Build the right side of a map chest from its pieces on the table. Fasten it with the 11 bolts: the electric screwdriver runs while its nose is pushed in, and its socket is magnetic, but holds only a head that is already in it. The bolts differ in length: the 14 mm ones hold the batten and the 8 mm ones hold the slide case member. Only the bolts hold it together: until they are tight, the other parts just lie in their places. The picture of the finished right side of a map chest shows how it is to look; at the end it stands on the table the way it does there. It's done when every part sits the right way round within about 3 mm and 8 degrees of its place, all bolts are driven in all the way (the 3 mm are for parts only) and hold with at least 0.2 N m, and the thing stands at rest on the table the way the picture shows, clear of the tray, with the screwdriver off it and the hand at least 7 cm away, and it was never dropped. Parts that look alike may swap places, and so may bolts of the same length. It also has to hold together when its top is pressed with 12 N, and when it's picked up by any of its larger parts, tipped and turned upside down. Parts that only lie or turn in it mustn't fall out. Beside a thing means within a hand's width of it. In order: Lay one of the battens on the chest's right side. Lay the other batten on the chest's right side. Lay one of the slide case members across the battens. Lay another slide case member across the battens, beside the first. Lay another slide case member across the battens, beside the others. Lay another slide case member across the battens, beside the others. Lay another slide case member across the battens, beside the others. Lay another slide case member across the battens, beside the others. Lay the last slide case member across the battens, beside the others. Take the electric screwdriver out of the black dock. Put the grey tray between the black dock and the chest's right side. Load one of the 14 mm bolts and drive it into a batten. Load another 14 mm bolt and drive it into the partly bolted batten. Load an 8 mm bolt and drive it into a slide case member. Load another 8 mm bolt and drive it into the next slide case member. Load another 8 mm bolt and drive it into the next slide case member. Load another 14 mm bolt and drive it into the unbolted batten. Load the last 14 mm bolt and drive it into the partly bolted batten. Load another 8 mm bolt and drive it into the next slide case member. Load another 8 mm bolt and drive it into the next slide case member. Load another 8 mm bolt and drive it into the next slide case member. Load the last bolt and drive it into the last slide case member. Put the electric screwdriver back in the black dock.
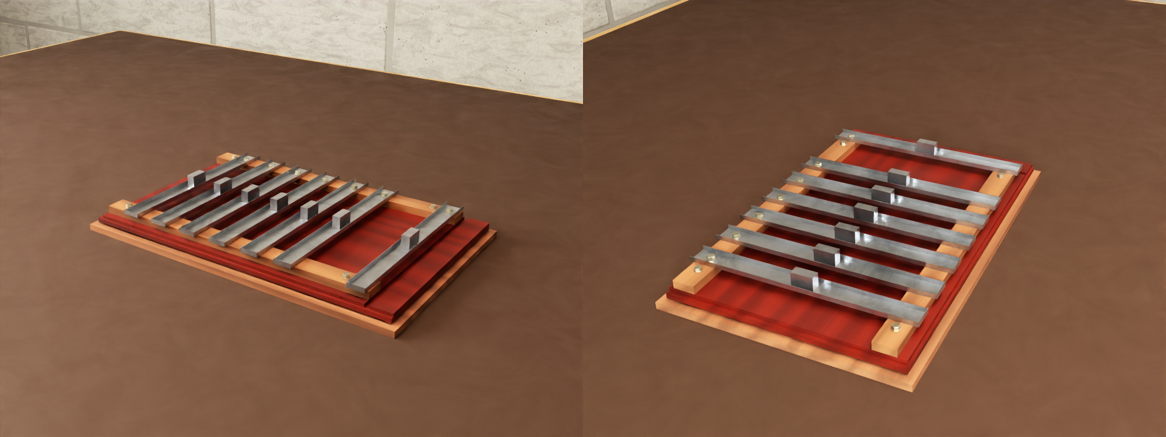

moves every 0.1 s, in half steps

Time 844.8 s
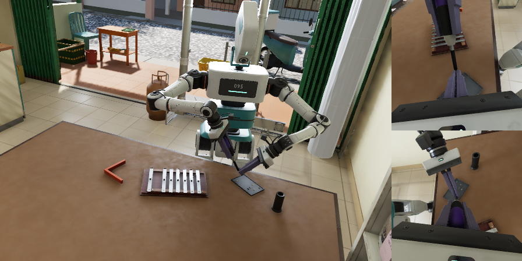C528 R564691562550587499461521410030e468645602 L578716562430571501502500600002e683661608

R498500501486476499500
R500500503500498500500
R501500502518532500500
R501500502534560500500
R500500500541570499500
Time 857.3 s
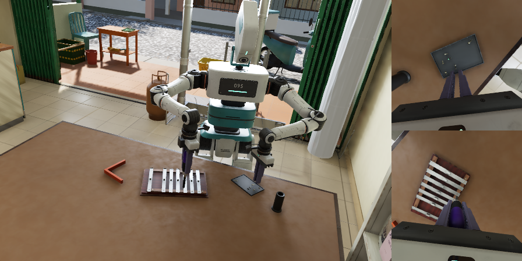C528 R510699535499600500539500408030e471636598 L603729564500600500462500592012e670651595

L500500500
hold
hold
hold
hold
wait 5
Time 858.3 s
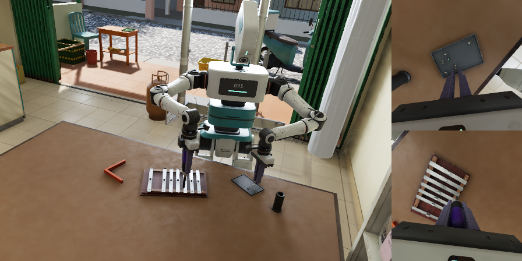C528 R510699535499600500539500408030e471636598 L603729564500600500462500592012e670651595

hold
hold
hold
hold
hold
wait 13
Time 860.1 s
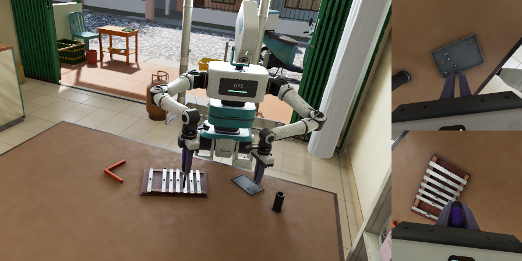C528 R510699535499600500539500408030e471636598 L603729564500600500462500592012e670651595

hold
R504504502
R508510503
R511514504
R507514502
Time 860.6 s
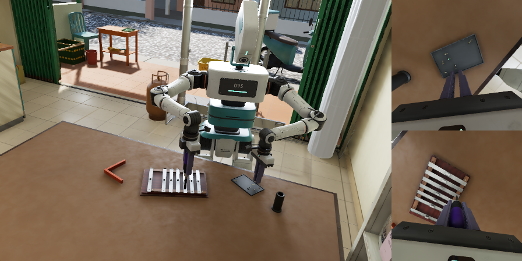C528 R511701535499600500539500408030e471637598 L603729564500600500462500592012e670651595

R503512503
R501510502
R500506500
hold
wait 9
R500500500
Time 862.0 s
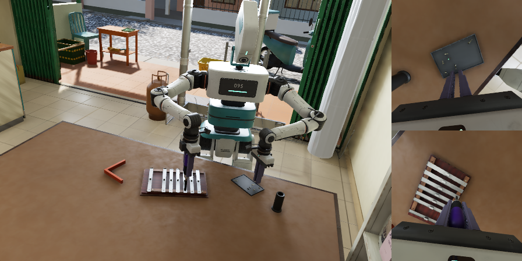C528 R512703535499600500539500408030e471638598 L603729564500600500462500592012e670651595

R498502494507500496500
R494502484519500494500
R504502486517498504500
R522502494506498522500
R523502509490498528500
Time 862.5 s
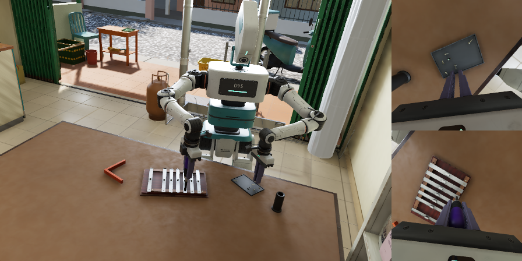C528 R513703533495599509539511408030e482637593 L603729564500600500462500592012e670651595

R514502522475498517500
R498502528470500497500
R483502526475500477500
R473500515487498466500
R470500497507498465500
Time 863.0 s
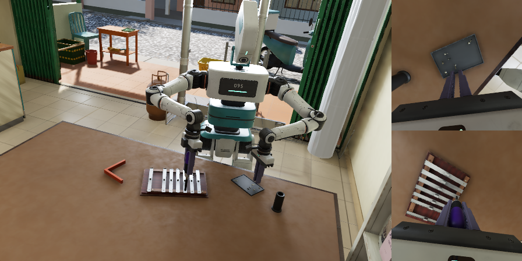C528 R511704539501599487539487409030e463639605 L603729564500600500462500592012e670651595

R479500479523500475500
R494500471532500494500
R509500471530498511500
R524500482519498525500
R531502497505498536500
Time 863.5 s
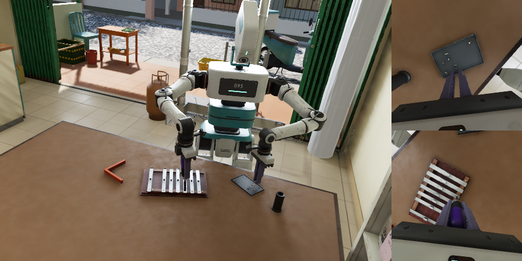C528 R511703532503599511539509408030e480637594 L603729564500600500462500592012e670651595

R527502513487498530500
R518502524473498518500
R501502526473498497500
R485502519480498480500
R483500502499500477500
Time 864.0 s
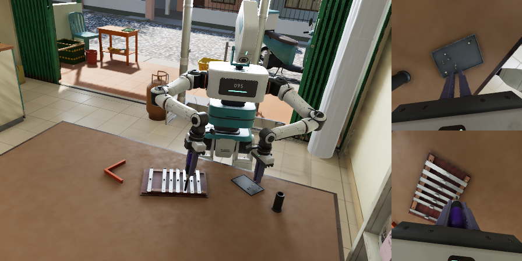C528 R513704537493599491539495408030e469637600 L603729564500600500462500592012e670651595

R490500488515502487500
R498502489515500495500
hold
R500502500502500499500
R500502500502500499500
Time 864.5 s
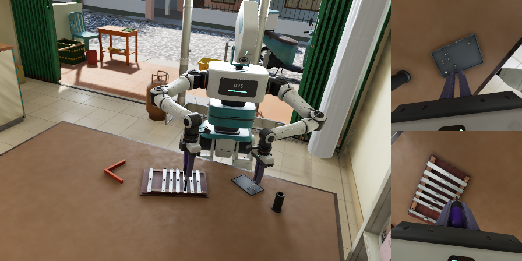C528 R512703536500600499539499408030e471637598 L603729564500600500462500592012e670651595

hold
hold
hold
R501504502
R500506503
R500510503
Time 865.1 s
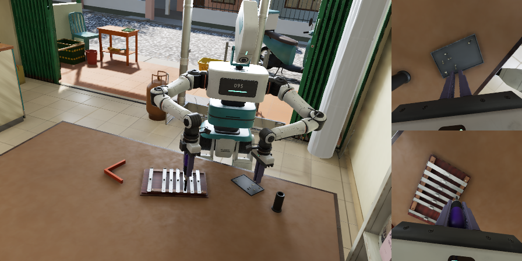C528 R512704536499600499539499408030e471637598 L603729564500600500462500592012e670651595

R501516504
R501514504
hold
R500510503
hold
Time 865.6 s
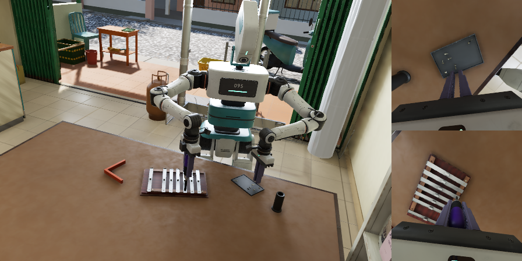C528 R512704536499600498539499408030e471638599 L603729564500600500462500592012e670651595

R500510503
hold
hold
hold
hold
